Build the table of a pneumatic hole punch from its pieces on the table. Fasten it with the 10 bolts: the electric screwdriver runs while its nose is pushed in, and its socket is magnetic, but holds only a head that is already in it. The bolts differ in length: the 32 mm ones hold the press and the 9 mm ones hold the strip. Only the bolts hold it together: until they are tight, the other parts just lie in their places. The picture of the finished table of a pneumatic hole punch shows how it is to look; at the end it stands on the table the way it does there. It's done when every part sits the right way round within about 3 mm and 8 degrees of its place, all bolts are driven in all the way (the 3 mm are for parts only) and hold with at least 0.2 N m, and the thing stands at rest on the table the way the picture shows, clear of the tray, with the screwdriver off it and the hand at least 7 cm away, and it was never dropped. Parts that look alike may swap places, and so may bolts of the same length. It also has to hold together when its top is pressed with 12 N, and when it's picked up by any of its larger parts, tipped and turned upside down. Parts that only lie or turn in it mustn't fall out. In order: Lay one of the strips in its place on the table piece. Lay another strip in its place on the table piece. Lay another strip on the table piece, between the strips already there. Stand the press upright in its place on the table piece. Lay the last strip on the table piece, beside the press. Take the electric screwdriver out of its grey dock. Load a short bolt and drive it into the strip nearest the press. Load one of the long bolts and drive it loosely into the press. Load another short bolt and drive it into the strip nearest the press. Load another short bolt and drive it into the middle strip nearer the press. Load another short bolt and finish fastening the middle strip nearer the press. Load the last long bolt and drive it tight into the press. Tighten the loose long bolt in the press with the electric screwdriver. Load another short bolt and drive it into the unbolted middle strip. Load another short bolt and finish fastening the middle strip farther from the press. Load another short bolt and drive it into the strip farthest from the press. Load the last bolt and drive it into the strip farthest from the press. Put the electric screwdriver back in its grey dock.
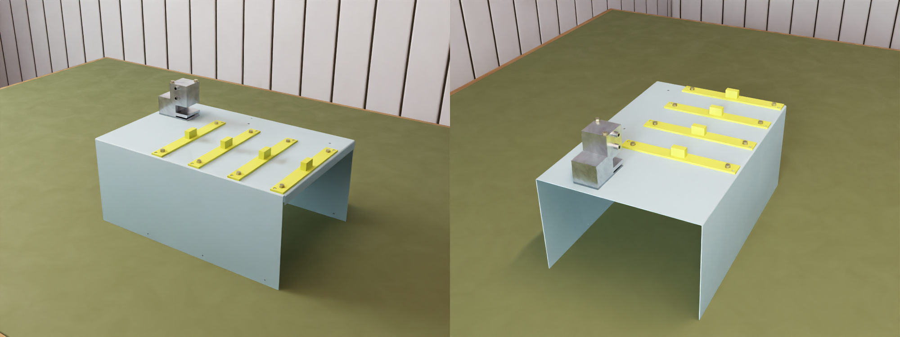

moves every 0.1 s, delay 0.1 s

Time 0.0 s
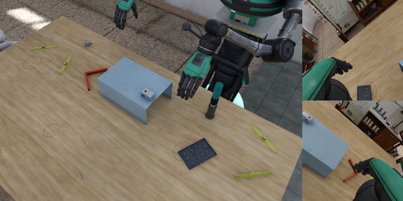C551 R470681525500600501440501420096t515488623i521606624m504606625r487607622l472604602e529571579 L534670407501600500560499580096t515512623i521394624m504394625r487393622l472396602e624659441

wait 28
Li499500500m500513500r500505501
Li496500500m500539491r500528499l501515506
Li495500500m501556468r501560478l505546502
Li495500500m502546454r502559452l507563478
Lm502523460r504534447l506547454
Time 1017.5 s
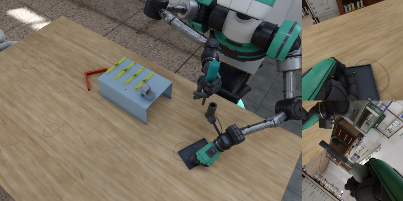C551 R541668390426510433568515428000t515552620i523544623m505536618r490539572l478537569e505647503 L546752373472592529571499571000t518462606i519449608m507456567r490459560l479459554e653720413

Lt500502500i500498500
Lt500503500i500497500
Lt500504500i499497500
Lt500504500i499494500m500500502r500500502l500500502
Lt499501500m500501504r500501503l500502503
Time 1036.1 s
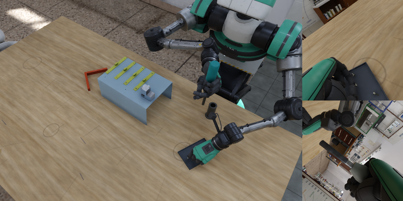C551 R541668390427511433568515428000t515552620i523544623m505536618r490539572l478537569e504686495 L547747373490598519588499548000t517461605i519448607m506456567r490459560l479459554e649715409

hold
hold
hold
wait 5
L501497501501500501500
L501494502502500503500t500499500
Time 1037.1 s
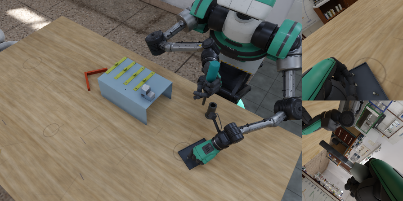C551 R541668390426510433568515428000t515552620i523544623m505536618r490539572l478537569e506691494 L547748373490598519588499548000t517461605i519448607m506456567r490459560l479459554e649715409

L502491505505500506500
L503487508509501510500
L504482509512501513500t500498500
L504480511514500515500
L504478513515499516500
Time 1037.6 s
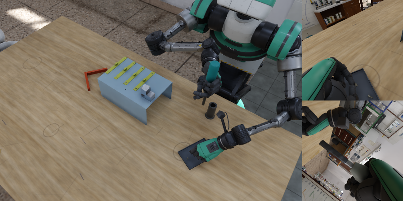C551 R541668390426510433568515428000t515552620i523544623m505536618r490539572l478537569e506691494 L548741376476591533588506548000t517461606i519448608m506456567r490459560l479459554e653716410

L504478514516499516500
L504478515517499516500
L503478514517499516500
L502479514518499516500
L501479515518499515500
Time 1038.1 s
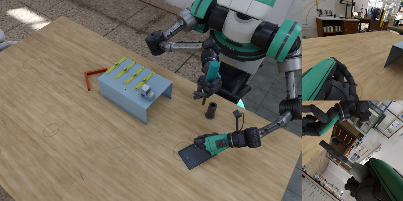C551 R541668390426510433568515428000t515552620i523544623m505536618r490539572l478537569e506691494 L549728384452568556583515553000t517461606i519448608m506456567r490459560l479459554e659722415

L501480515518498514500
L502480514518497514500
L503479514519497513500
L502479514519498513500
R501496500500500498500 L502479514519497512500
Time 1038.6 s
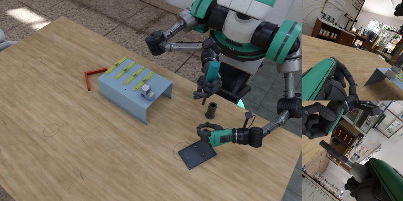C551 R541668390426510433568515428000t515552620i523544623m505536618r490539572l478537569e506691494 L549716392437533570577515562000t517461606i519448608m506456567r490459560l479459554e661730423

R504491499500500496500 L502480514519497512500i501503498
R509484497499500493500 L502480515520497511500e505512517
R515477496498500490500 L501480515520497511500
R518473495497500488500 L501482514518497509500
R519472495496500487500 L501484513516498508500t500498499
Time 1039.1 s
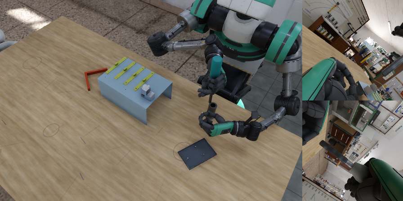C551 R545661388428517433569506428000t515552620i523544623m505536618r490539572l478537569e509690490 L550704399430495571571506570000t517461606i520448608m506456567r490459560l479459554e663736432

R517477496497500489500 L501488510512498506500
R513482498498500492500 L500492507508499504500
R508489499499500495500 L500495504
hold
L500500501500500500500
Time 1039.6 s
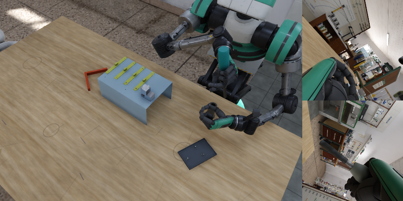C551 R551653386431524432568492428000t515552620i523544623m505536618r490539572l478537569e515686484 L550699402429479567569500572000t517461606i520448608m506456567r490459560l479459554e664739437

R500499501
hold
hold
hold
L500499500
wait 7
Lt501498499
hold
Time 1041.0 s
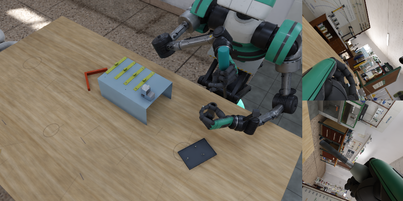C551 R551653386431523432569492428000t515552620i523544623m505536618r490539572l478537569e515686484 L550699402429479567569500572000t517461606i520448608m506456567r490459560l479459554e664739437

hold
hold
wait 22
R500499501
R496502502501500502500
R491507503502500506500
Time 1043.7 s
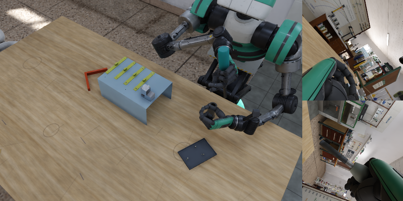C551 R551653386431523432569492428000t515552620i523544623m505536618r490539572l478537569e515686484 L550699402429479567569500572000t518461606i520448608m506456567r490459560l479459554e664739437

R484513505504500510500
R479518507505500513500
R480525507505500513500
R484528507504500511500
R491524504503500507500
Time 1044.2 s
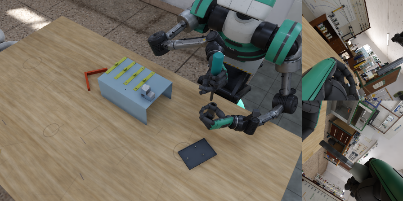C551 R543661389427514433568509428000t515552620i523544623m505536618r490539572l478537569e509689490 L550699402429479567569500572000t518461606i520448608m506456567r490459560l479459554e664739437

R497515502
R500507501
hold
R500499501
L500499501
hold
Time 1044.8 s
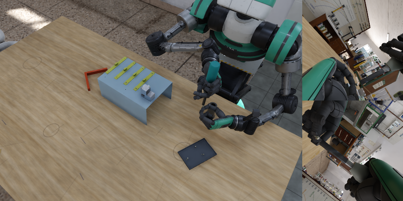C551 R541668390426511433568515428000t515552620i523544623m505536618r490539572l478537569e506692494 L550699402429479567569500572000t518461606i520448608m506456567r490459560l479459554e664739437

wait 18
Li500502499
hold
hold
hold
hold
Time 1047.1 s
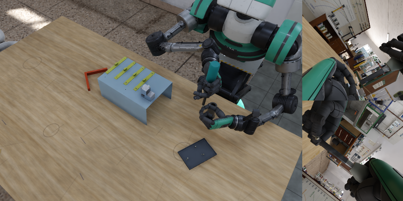C551 R541668390426511433568515428000t515552620i523544623m505536618r490539572l478537569e506692494 L550699402429479567569500572000t518461606i519448608m506456567r490459560l479459554e664739437

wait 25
Lt500498499
hold
hold
hold
hold
hold
hold
hold
hold
hold
hold
hold
hold
hold
hold
hold
hold
hold
R500499501500502499500
R499499503500507499500
R498499505500513500500
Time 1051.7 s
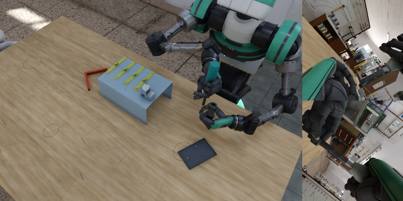C551 R541668390426511434567515427000t515552620i523544623m505536618r490539572l478537569e507692494 L550699402429479567569500572000t518461606i519448608m506456567r490459560l479459554e664739437

R498498506500517500500
R498498507500519500500
R498498508501519500500
R498499508501518500500
R498498507500516499500
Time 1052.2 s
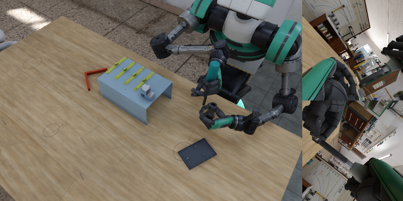C551 R538668394410511457544515411000t515552620i523544623m505536618r490539572l478537569e513690486 L550699402429479567569500572000t518461606i519448608m506456567r490459560l479459554e664739437

R499498505500511499500
R500498502
hold
hold
hold
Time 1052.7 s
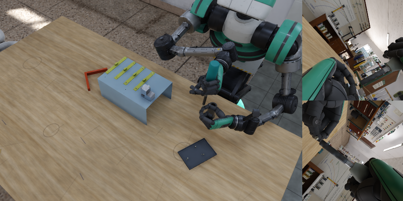C551 R537668396405511472530515406000t515552619i523544624m505536618r490539572l478537569e517688482 L550699402429479567569500572000t518461606i519448608m506456567r490459560l479459554e664739437

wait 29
Rt515524484
hold
hold
Ri491477485
hold
hold
hold
hold
hold
hold
hold
hold
Lt499498499
hold
hold
Lt500498499
Li500503498
hold
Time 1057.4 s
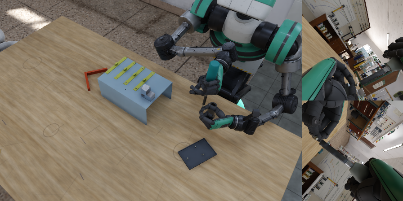C551 R537668396405511472530515406000t515552619i523544624m505536618r490539572l478537569e517688482 L550699402429479567569500572000t517461606i519448608m506456567r490459560l479459554e664739437

L501500500
hold
hold
L500499501
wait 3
Lt501498499
hold
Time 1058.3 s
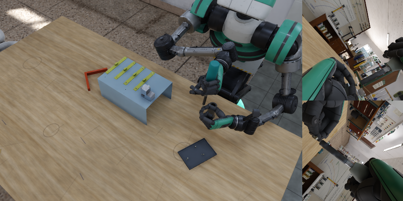C551 R537668396405511472530515406000t515552619i523544624m505536618r490539572l478537569e517688482 L550699402429479567569500572000t517461606i519448608m506456567r490459560l479459554e664739437

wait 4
Rt514523485
hold
hold
R500501501500503499500
R498505502500507499500
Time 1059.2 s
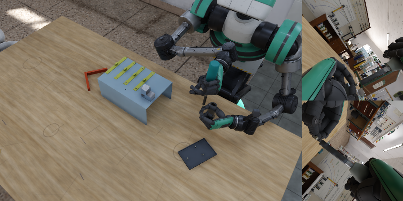C551 R537668396405511472529514406000t515552619i523544624m505536618r490539572l478537569e517688482 L550699402429479567569500572000t517461606i519448608m506456567r490459560l479459554e664739437

R498505502500508500500
R499503502500505500500
hold
R500500501
hold
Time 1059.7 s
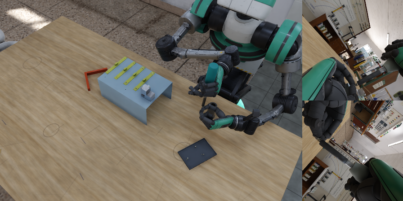C551 R536670397403510480521514403000t515552619i523544624m505536618r490539572l478537569e519688481 L550699402429479567569500572000t517461606i519448608m506456567r490459560l479459554e664739437

R500500500
R501500499500499499500
R501500499500496499500
R501500501500498499500
R500499504500505499500
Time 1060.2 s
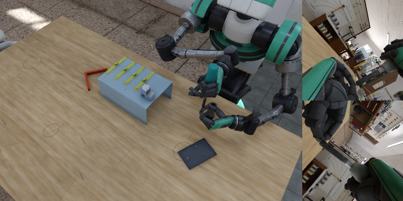C551 R537671396403511477524514404000t515552619i523544624m505536618r490539572l478537569e518689481 L550699402429479567569500572000t517461606i519448608m506456567r490459560l479459554e664739437

R500499504500507499500
R501499501500501500500
R501500500501497500500
hold
hold
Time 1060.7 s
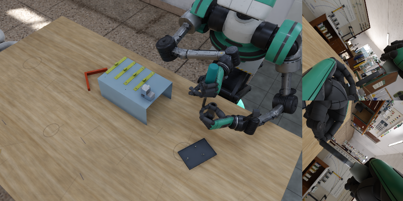C551 R537671397403511480521515403000t515552619i523544624m505536618r490539572l478537569e519689481 L550699402429479567569500572000t517461606i519448608m506456567r490459560l479459554e664739437

hold
hold
hold
hold
hold
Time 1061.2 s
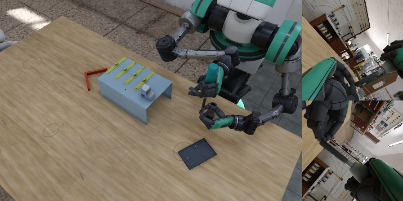C551 R537671397403511480521515403000t515552619i523544624m505536618r491539572l478537569e519689481 L550699402429479567569500572000t517461606i519448608m506456567r490459560l479459554e664739437

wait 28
Lt500498499
hold
L500499501i501502499
Lm500500501r500500501l500501501
L500500500
L500501500i500502499
L500503500
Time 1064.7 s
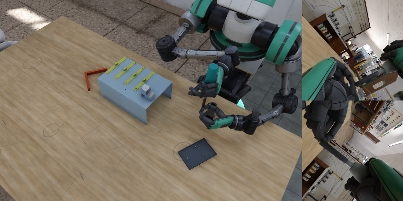C551 R537671397403511480521515403000t515552619i523544624m505536618r491539572l478537569e519689481 L550699402429479567569500572000t517461606i520448608m506456568r490459561l479460555e664739437

L500505500m500500501
L500506500
L501505500
L501504500
hold
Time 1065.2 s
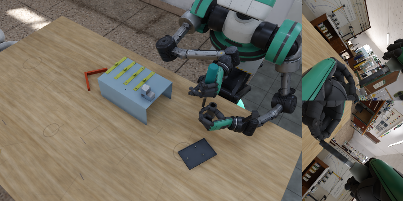C551 R537671397402510480521515403000t515552619i523544624m505536618r491539572l478537569e519689481 L550701402429479567569500572000t517460606i519449608m506456569r490459561l479460555e663740438

Ll500500501
Ri490476484
hold
hold
hold
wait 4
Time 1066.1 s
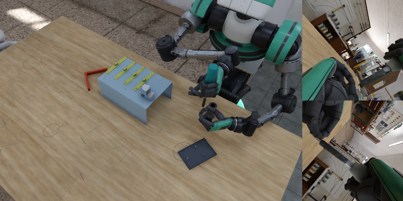C551 R537671397403510480521515403000t515552619i523544623m505536618r491539572l478537569e519689481 L550702402429479567569500572000t517460606i519449608m506456569r490459561l478460556e663740439

hold
hold
hold
hold
hold
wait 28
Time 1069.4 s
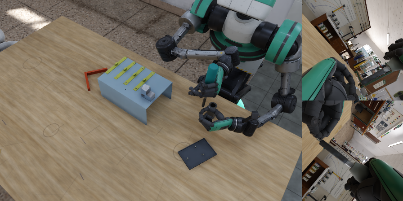C551 R537671397403510480521515403000t515552619i523544623m505536618r491539572l478537569e519689481 L550702402429479567569500572000t517460606i519449608m506456569r490459561l478460556e663740439

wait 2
L500500501i500500499m500500501r500500501
L500501501t501500500i499498500m500500502r500500502l500500502
L500502500t500505501i499492501m500500502r500499503l501501503
Li499492501m500500502r500500502
L500501500i499494500m500500502r500500502l500500502
L500501501t500502500m500500502l500500501
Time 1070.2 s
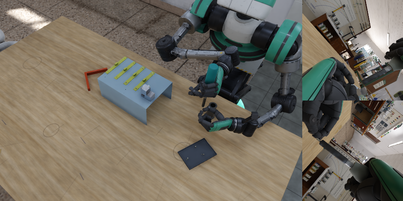C551 R537671397403510480521515403000t515552619i523544623m505536618r491539572l478537569e519689481 L550703402429479567569500572000t517464606i519443608m506456571r490458564l479461558e663740439

L502502500m500500502r500501501
L505503497m500500502r500501501
R498499501503498499500 L510504492
R496500502508496498500 L514505489
R491500505515493498500 L512505490499499497500
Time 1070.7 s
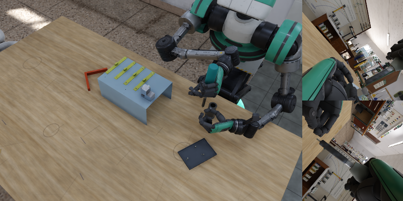C551 R536671397403511480522516404000t515552619i523544623m505536618r491539572l478537569e518689481 L552704400429479567569500572002t517466606i518440608m506457574r490460565l479461559e664741439

R487500508521490497500 L506505493497498493500
R480500511525487496500e480484514 L504507493494496487500
R476501513526485495500 L504510492491495481500
R472500514523486494500e479489520 L504512489489494476500
R471501515518487493500 L503513488488493473500
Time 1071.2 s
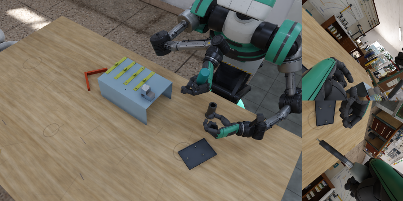C551 R529673401409525468540547422000t515552619i523544623m505536618r491539572l478537569e511684487 L555709395424497565565494576002t517466606i518440608m506457574r490460566l479461559e672735434

R467502517513488492500 L503513488488493474500
R462506520510488492500 L503514490489494476500
R458507521507488492500 L501513491490494478500
R458507521504489492500 L501511492490494479500
R462506519502491493500 L500511492490494478500
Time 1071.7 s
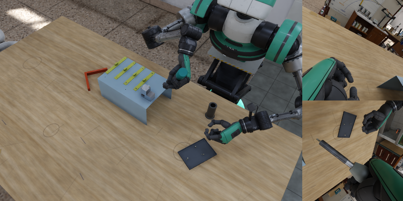C551 R512677410421543456562557446000t515552619i523544623m505536618r491539572l478537569e501687501 L556719389426542552551485585002t517466606i518440608m506457574r490460566l479461559e679721420

R467504516501493495500 L500512490489494476500
R465505516499493495500 L500513490489494476500
R459506518498493495500e492514530 L500512491490494478500
R453507522497492495500 L499512492490494479500
R452508524496492496500 L499513492490494478500
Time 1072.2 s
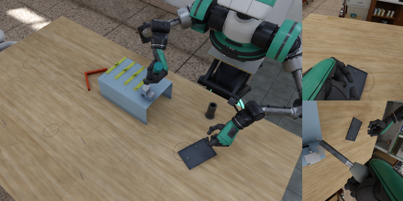C551 R493680419433550445574550456000t515552619i523544623m505536618r491539572l478537569e495693518 L557727383445577533535485592002t517466606i518440608m506457574r490460566l479461559e671715413

R451508525494492497500 L499515491489494476500
R453509525493492497500 L499517490488494474500
R452509525492493497500 L499518490488493474500
R451510524492493498500 L499517491489493475500
R455513521493494498500 L499514493491495480500
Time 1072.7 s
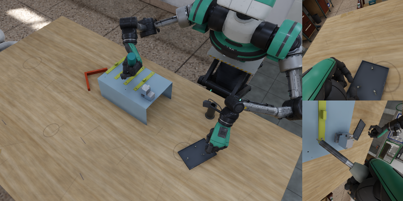C551 R471685430444547432582543462000t515552619i523544623m505536618r491539572l478537569e493698536 L557735378476596513521492597002t517466606i518440608m506457574r490460566l479461559e655712408

R463515518494495498500 L500510496494497486500
R478517513497497499500 L501506498497498493500
R492516507499498500500
R500510502
R502503501
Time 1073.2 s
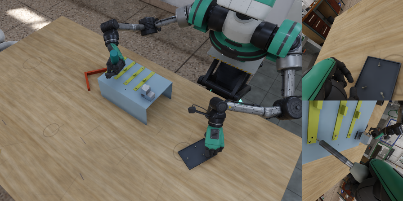C551 R453693439452540422587536466000t515552619i523544623m505536618r491539572l478537569e495702543 L558741374501600501512499599002t517466606i518440608m506457574r490460566l479461559e646711407

hold
hold
hold
hold
hold
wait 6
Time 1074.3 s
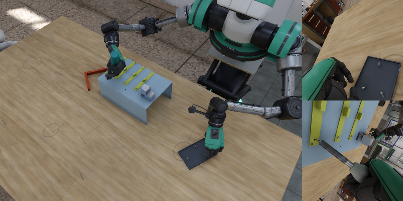C551 R453694439452540422586537466000t515552619i523544623m505536618r491539572l478537569e495702543 L558742374501600501513499599002t517466606i518440608m506457574r490460566l479461559e646711407

hold
hold
hold
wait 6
R500499500
R499501499
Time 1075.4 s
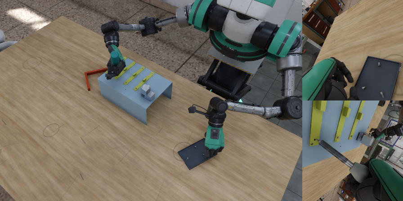C551 R453694439452540422586537466000t515552619i523544623m505536618r491539572l478537569e495702543 L558742374501600501513499599002t517466606i518440608m506457574r490460566l479461559e646711407

R499502498
R499502498
R500501500
R500501501
R500501501
